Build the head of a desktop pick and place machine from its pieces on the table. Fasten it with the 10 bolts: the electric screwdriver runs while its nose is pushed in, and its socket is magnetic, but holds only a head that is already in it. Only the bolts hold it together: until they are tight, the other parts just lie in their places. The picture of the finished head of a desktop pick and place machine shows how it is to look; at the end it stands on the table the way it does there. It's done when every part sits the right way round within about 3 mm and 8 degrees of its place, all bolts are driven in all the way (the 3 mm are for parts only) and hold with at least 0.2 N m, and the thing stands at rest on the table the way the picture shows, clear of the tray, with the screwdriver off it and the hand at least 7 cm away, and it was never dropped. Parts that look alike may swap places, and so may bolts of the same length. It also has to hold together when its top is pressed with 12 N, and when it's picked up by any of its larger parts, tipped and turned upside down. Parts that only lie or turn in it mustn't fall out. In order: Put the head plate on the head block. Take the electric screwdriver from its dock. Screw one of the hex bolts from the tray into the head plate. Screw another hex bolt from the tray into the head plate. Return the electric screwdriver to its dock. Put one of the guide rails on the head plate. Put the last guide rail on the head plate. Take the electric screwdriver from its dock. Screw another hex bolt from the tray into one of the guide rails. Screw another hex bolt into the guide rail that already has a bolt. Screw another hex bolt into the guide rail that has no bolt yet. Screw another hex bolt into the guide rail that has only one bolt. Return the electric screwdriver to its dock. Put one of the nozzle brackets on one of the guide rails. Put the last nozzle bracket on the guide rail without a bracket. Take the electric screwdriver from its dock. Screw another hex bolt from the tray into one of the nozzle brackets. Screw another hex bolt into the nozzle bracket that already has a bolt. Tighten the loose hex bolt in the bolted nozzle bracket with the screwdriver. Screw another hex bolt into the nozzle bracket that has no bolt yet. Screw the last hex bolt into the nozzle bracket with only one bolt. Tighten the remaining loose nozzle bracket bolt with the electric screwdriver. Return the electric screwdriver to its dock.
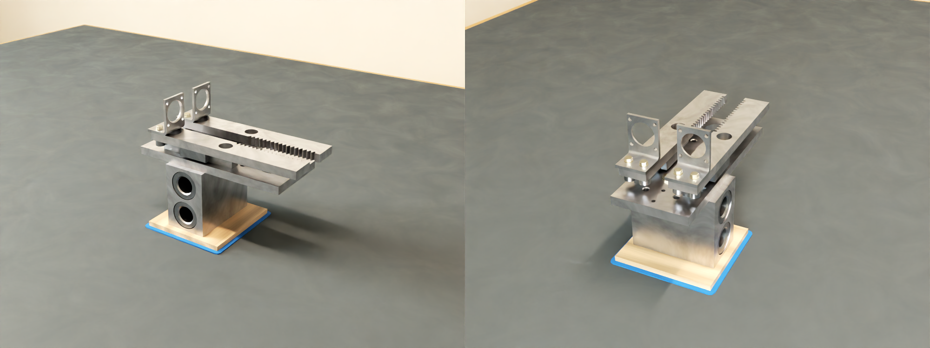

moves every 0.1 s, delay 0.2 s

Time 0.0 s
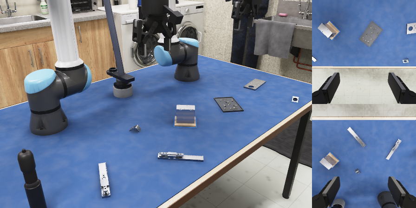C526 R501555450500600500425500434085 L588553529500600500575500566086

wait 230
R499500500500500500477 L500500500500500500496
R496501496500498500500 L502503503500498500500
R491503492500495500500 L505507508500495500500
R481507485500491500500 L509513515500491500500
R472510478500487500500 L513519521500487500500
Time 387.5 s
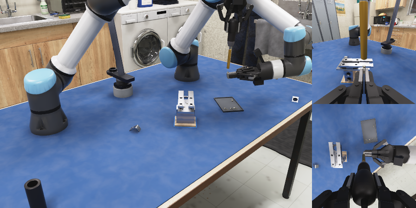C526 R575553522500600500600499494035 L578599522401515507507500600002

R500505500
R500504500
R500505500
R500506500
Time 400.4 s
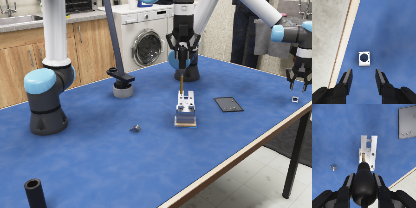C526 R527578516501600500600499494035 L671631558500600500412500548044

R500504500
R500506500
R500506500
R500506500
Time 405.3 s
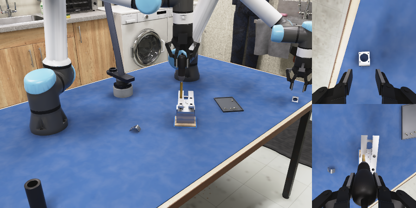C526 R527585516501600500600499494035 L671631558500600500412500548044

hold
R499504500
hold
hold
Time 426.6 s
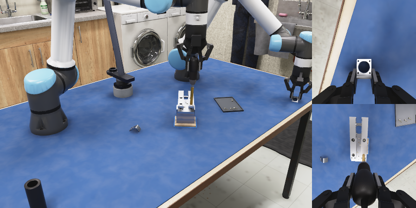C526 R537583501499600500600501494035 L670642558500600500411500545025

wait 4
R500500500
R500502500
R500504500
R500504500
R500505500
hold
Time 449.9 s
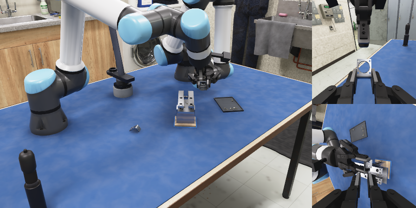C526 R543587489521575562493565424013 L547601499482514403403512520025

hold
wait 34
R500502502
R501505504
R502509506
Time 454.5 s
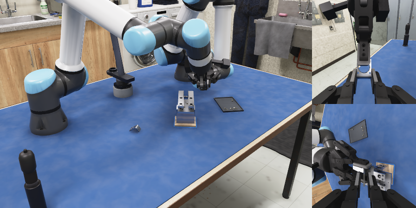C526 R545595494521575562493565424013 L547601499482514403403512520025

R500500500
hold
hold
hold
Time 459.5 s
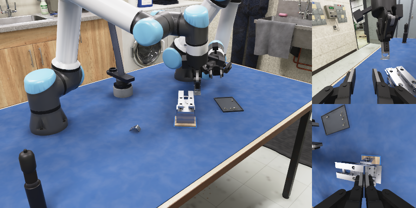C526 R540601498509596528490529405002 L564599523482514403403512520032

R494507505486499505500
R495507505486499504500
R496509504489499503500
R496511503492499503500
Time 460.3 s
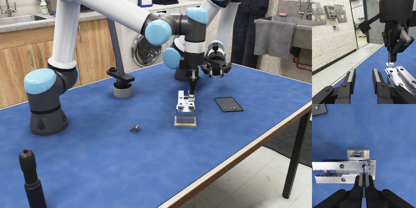C526 R536609502499600500490500400002 L564599523482514403403512520032

hold
R500501500
hold
hold
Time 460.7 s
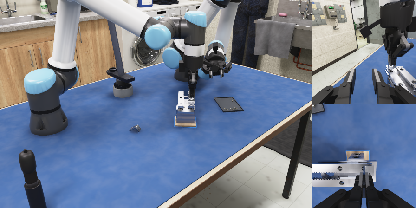C526 R536611501499600500490500400002 L564599523482514403403512520032

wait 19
R500501500
R500503500
R501504500
R501503500
hold
hold
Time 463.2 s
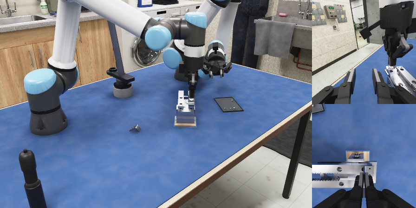C526 R536612501499600500490500400002 L564599523482514403403512520032

R500501500
R500502500
R500503500
R500502500
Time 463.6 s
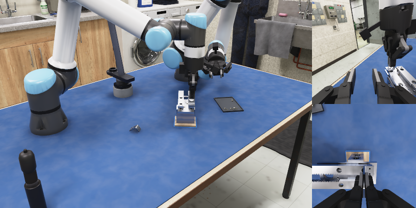C526 R536613501499600500490500400002 L564599523482514403403512520032

hold
R500501500
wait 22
R500501500500500500514
R500501500500500500507
hold
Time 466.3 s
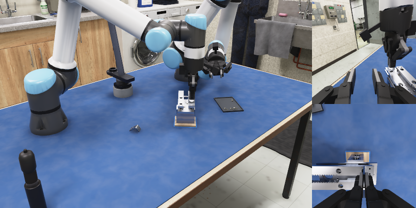C526 R536613501499600500490500400002 L564599523482514403403512520032

hold
hold
hold
hold
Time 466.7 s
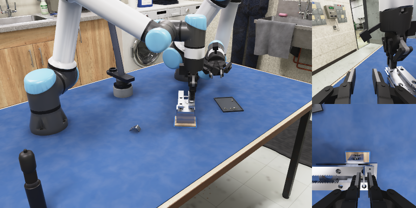C526 R536613501499600500490500400013 L564599523482514403403512520032

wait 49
R500499500
R500496500
R499492500
R498488500
R493489499500501500531
R485494497
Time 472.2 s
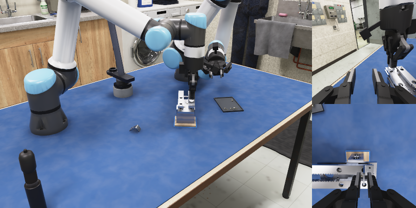C526 R536611502499600500490500400013 L564599523482514403403512520032

R476501495500502500500
R466508494500503500500
R460513494500503500500
R460514494500503500500
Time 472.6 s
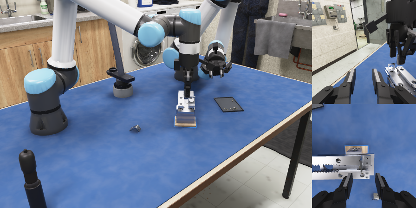C526 R528610500500600500488500401044 L564599523482514403403512520032

R459514493500503501500
R459514493500503501500 L500500500
R459514493499503500500
R458515492499503500500
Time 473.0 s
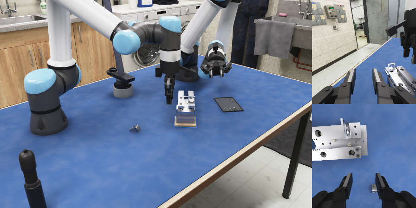C526 R510616497500600501483500401044 L564599523482514403403512520032

R459515493500503501500
R461514493500503501500
R465514494499503501500
R473514495499502501500
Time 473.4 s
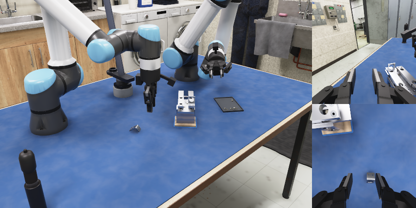C526 R492622494500600501479501402044 L564599523482514403403512520032

R482513497
R492511499500501500500
R498510500
R500507500
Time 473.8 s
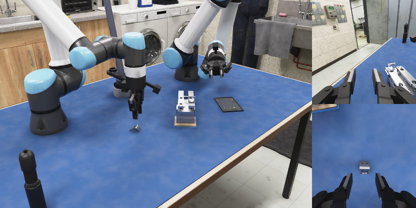C526 R481628492500600500476500403044 L564599523482514403403512520032

R500504500
hold
hold
hold
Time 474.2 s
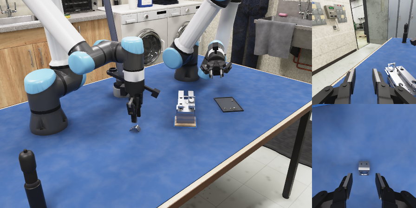C526 R481631492500600500476500403044 L564599523482514403403512520032

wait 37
R500501500
R500504500
R500508500
R500511500500500501500
R500513500
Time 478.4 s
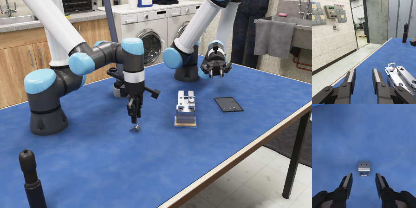C526 R481633492500600500476500403044 L564599523482514403403512520032

R500515500
R499514500
R499513500
R500509500
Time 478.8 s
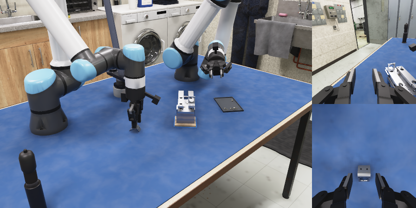C526 R481639492499600500476500403044 L564599523482514403403512520032

R500506500
hold
R500501500500500500460
R500500500500500500460
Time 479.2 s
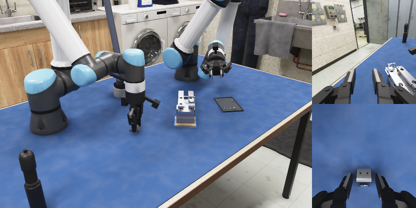C526 R481642492499600500476500403044 L564599523482514403403512520032

R500500500500500500460
R500501500500500500490
R500501500500500500490
R500500500500500500490
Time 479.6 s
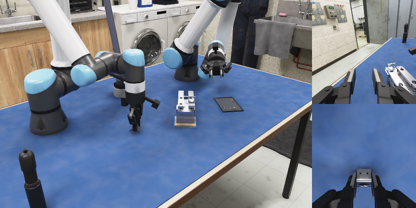C526 R481642492499600500476500403025 L564599523482514403403512520032

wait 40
R500499500 L500500499501501501481
R500496500 L500499497502502501500
R500492500 L499498495504504502500
R501487500 L497497492507507503500
R503484500501502499500 L497495489509509503500
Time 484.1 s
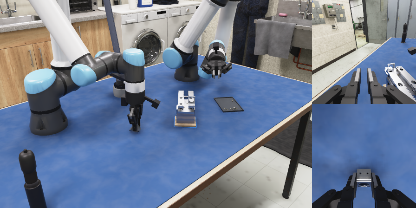C526 R481640492499600500476500403025 L564599522479516403403510522013

R505484500503505497500 L496494487511511503500
R507487500505508496500 L495494487512511504500
R510490500507511494500 L495494488513511504500
R511491501508513492500 L495493488513511504500
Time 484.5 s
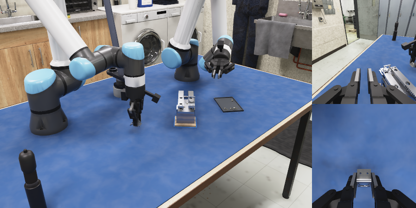C526 R482634492502600503471503404025 L562597517464526410407501538013

R512492501508513492500 L495493488513511503500
R512492501508513492500 L495493487513511503500
R512493500508514492500 L495493488513511503500
R512493500508514492500 L496493488513511503500
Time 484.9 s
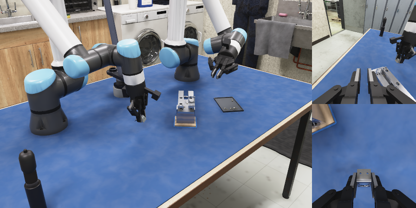C526 R487630492514598513454518413025 L560594511447537424416487553013

R512492501509513492500 L496493488512512504500
R513492500509513492500 L496493488512512504500
R513493500508514492500 L497493487512512504500
R512493500508514492500 L497493487512512504500
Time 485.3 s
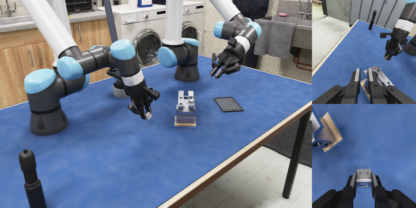C526 R493627493529594520441534427025 L558591505432545442428472563013

R512492500508513491500 L496494487512512504500
R512492500508513491500 L496494487512512504500
R512492500508513492500 L496495487511511504500
R512492500508513492500 L495496489509510504500
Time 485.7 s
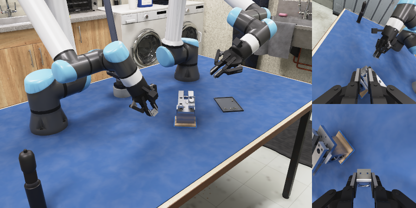C526 R498623493545586523432550446025 L557588499421549464442457569013

R513493500508513492500 L493499491508508503500
R513492500508514491500 L492502493505506502500
R513492500508514491500 L490504495502503502500
R512492500508513491500 L490506498501501501500
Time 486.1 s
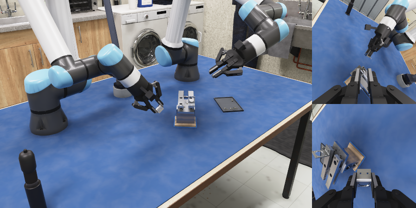C526 R504620493559578522430563466025 L554587495415549481453445569013

R512493500508513492500 L493505499
R512493500509513492500 L496503499
R512492500508513491500
R512492499508514491500
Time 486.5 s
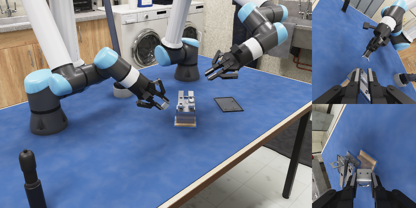C526 R509616492572568518433574489025 L550589494414548483455444569013

R513493499508513491500
R513493499508513491500
R512492499508513492500
R512492499508514492500
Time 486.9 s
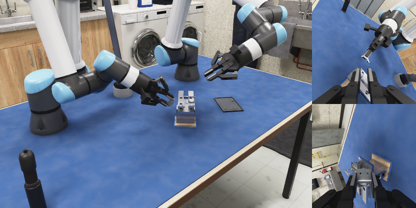C526 R514612492582556510443581511025 L550589494414548483455444569013

R512492500508514491500
R512492500508514491500
R512493499508513491500
R512493499507513492500
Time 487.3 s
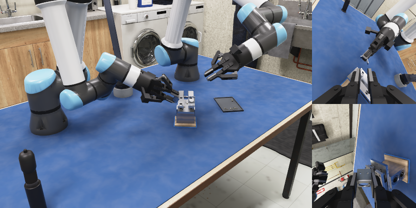C526 R519609492589546498457584532025 L550589494414548483455444569013

R512492498507514492500
R512492498508514492500
R512492499508514492500
R512492499507514492500
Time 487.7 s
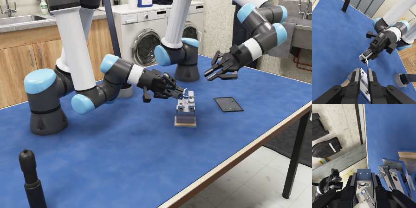C526 R525605491592536485476583549025 L550589494414548483455444569013

R512493499507514492500
R512492499507514492500
R511492499507514492500
R510492500507514492500
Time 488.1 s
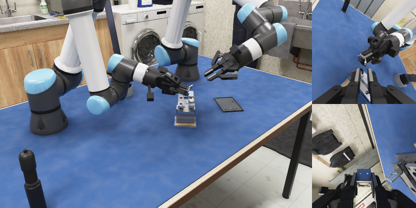C526 R530602491591528470497578562025 L550589494414548483455444569013

R509493500507513493500
R508494500506511495500
R505496499504507496500
R503498500502504498500
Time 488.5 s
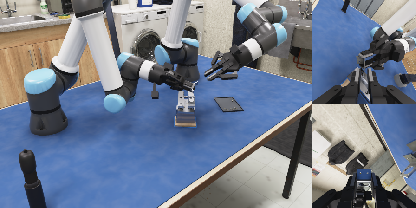C526 R534598491587522455518570569025 L550589494414548483455444569013

hold
R501500500500501500500
hold
R500500500
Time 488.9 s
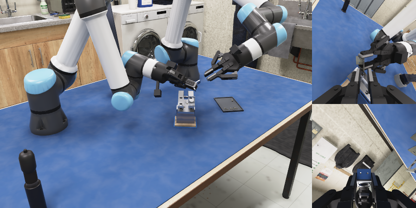C526 R535598491585521451524567570025 L550589494414548483455444569013

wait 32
L499500500
L497501499
L495503498
L492505498500500501500
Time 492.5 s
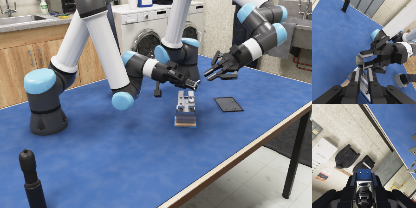C526 R535598491585521451524567570025 L550589494414548483455444569013

L489507498
L487507497
L488507497
L491505498
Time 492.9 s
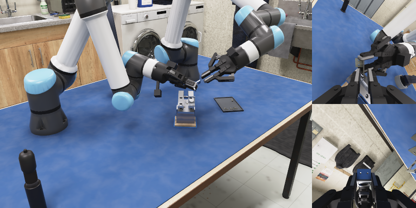C526 R535598491585521451524567570025 L546592493414547483456443569013

L494503499
hold
L499500500500500500487
hold
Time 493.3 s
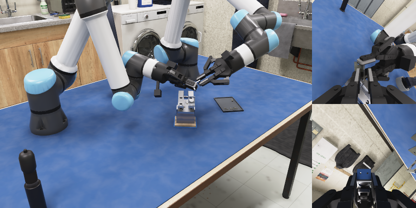C526 R535598491585521451524567570025 L542594492414547483456443569013

hold
hold
hold
hold
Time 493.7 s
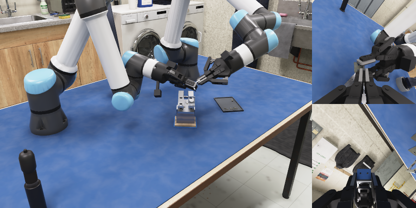C526 R535598491585521451524567570025 L542593492414547483455443569002

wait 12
R500500500500500500514
R500500500500500500507
hold
hold
R499500500
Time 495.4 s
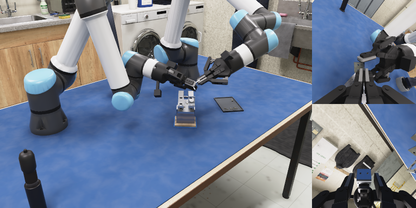C526 R535598491585521451524567570032 L542593492414547483456443569002

R496499502
R491498505
R484496508
R480495508499500502530 L500500501500500499500
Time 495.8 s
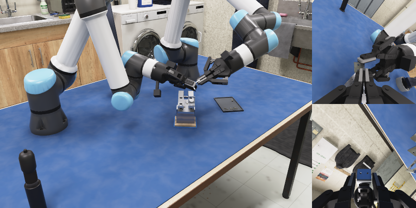C526 R534597491585521451524567570032 L542593492414547483456443569002

R478495504496500505500 L498499502499502497500
R479496498494501508500 L496498502498505495500
R481497491492501511500 L495498503497508491500
R483498485490501513500 L493497504497509489500
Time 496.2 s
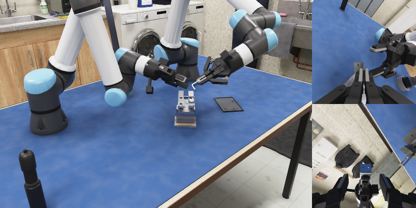C526 R525596494584523450521571567062 L542593492415550485456445571002

R484498482489500514500 L492496505496510488500
R484498482490500514500 L492498506496511487500
R484498482491500515500 L492501505496511487500
R484498483491500515500 L491503505496510487500
